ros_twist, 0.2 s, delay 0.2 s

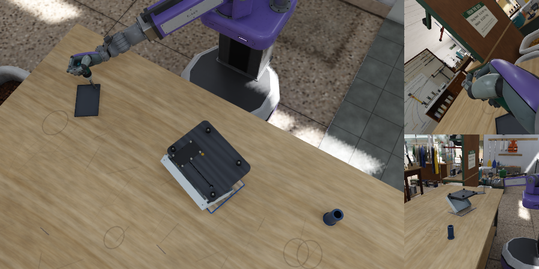R 676 -315 181, 95 31 -2, 32 -95 7, 0, tips 35 64 102, 18 32 74, 6 29 74, -8 26 68, -19 27 69. Base. Camera 1023 477 1300, -33 -22 -92, -53 85 -2

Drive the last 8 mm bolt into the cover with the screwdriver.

twist: {linear: {x: -0.014, y: 0.037, z: -0.003}, angular: {x: 0.00, y: 0.02, z: 0.61}}
gripper: {position: 0.000}
thumb: {thumb_x: 0.000, thumb_y: 0.000, thumb_z: 0.000}
index: {index_x: 0.000, index_y: 0.000, index_z: 0.000}
middle: {middle_x: 0.000, middle_y: 0.000, middle_z: 0.000}
ring: {ring_x: 0.000, ring_y: 0.000, ring_z: 0.000}
little: {little_x: 0.000, little_y: 0.000, little_z: 0.000}
cmd_vel: {linear: {x: 0.000, y: 0.000}, angular: {z: 0.00}}
